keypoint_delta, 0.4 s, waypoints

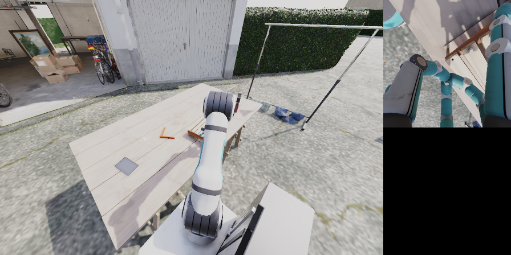R 170 725 697, 0 100 -1, 59 1 81, 0, tips 0 -7 132, 99 -32 141, 6 5 132, -6 6 132, -98 -32 141. Base. Head -48 41. Camera 1592, 0 66 75, 100 0 0

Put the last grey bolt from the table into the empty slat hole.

R496507503497501496502501503t500501499i505498496m498500500r502498497l500500500 B500500500
